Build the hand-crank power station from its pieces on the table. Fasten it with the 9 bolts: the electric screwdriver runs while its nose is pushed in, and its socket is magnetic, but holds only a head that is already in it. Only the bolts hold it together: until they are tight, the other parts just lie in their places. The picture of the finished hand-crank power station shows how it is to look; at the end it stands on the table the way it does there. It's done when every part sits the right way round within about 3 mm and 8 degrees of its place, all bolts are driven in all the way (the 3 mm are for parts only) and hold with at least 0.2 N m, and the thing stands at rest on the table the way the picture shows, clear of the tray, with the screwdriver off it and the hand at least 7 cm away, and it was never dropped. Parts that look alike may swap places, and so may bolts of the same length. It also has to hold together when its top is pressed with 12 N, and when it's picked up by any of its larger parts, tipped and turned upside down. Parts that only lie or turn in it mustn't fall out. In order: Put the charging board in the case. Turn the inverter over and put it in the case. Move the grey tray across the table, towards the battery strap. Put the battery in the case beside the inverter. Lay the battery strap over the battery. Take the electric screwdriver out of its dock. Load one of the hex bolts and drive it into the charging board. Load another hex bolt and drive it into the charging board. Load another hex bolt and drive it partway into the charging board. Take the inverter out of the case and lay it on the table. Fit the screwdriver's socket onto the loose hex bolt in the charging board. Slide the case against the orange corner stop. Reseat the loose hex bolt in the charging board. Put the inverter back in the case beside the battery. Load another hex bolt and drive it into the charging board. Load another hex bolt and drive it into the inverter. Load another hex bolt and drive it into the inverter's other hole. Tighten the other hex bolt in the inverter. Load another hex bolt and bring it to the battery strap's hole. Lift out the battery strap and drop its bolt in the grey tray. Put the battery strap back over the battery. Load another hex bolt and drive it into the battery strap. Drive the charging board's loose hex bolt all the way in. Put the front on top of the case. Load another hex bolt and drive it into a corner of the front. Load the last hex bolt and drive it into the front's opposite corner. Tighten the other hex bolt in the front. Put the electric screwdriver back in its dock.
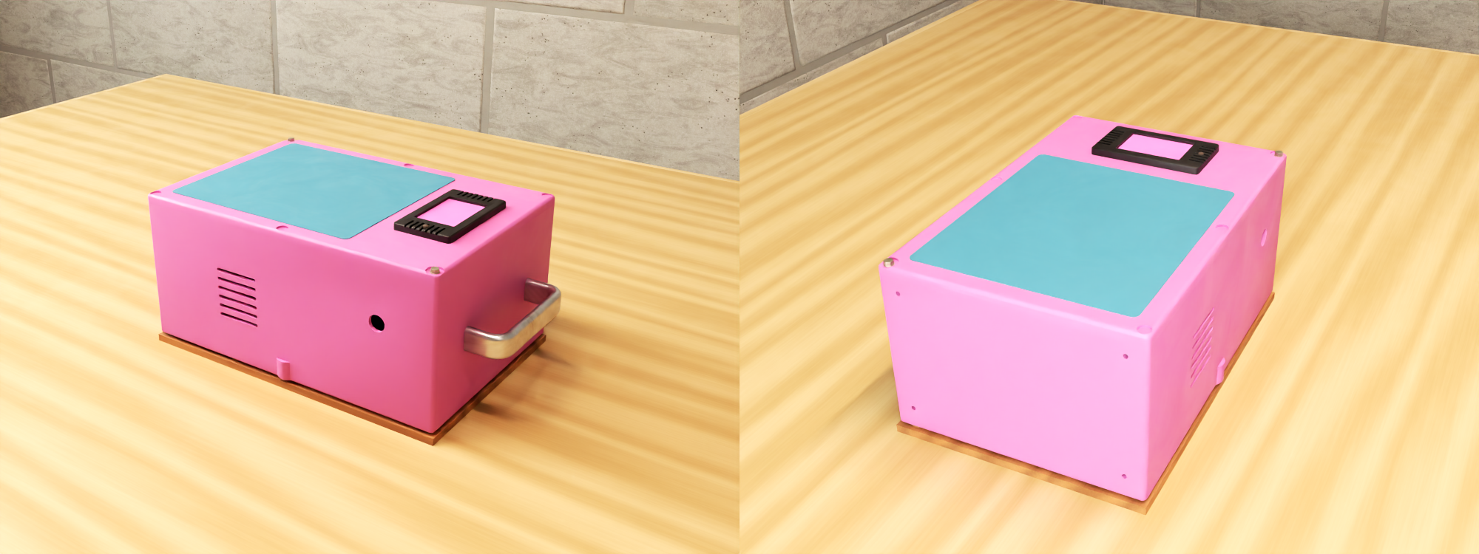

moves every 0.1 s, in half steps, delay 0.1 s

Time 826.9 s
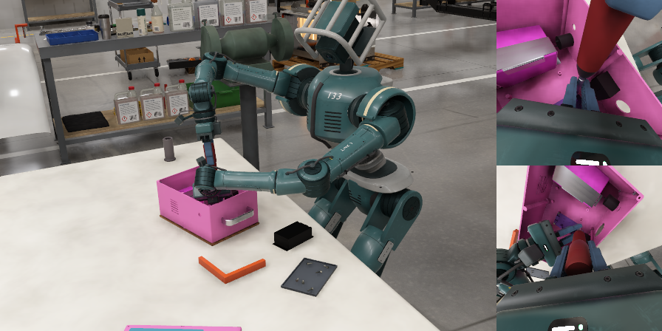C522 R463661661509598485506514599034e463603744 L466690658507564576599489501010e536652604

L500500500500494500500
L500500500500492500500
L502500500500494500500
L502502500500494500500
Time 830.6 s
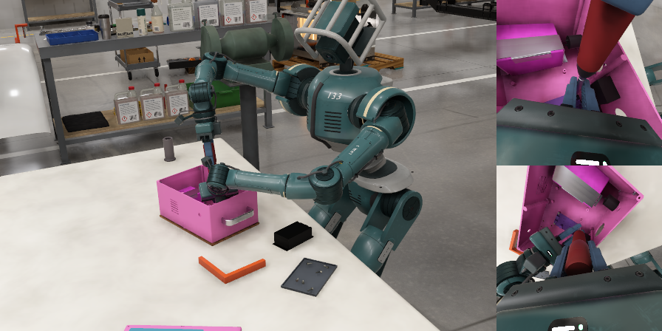C522 R463661661509598485506514599034e463603744 L466690658489566575597492521011e543654596

L500500498500496500500
L500500498500494500500
L500500498500492500500
L500500498500492502500
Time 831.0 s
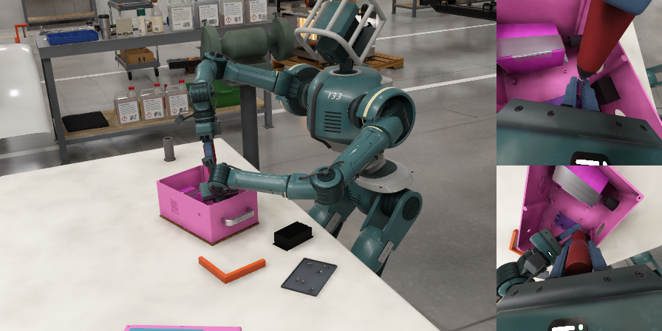C522 R463661661509598485506514599034e463603744 L465690658487566574597493524011e544654595

L500500500500492502500
L500500500500494500500
L500500500500494500500
L500500498500494500500
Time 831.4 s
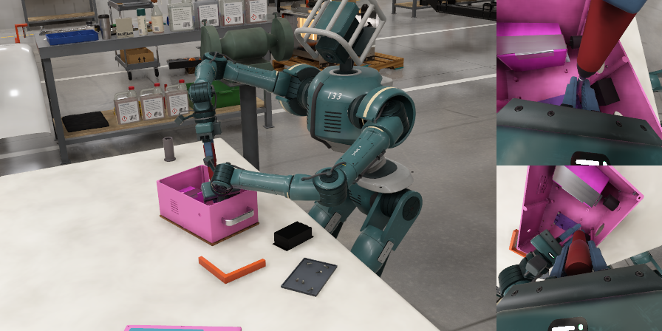C522 R463661661509598485506514599034e463603744 L465690658482566573596494529011e546654594

hold
hold
hold
L500500500500500500500
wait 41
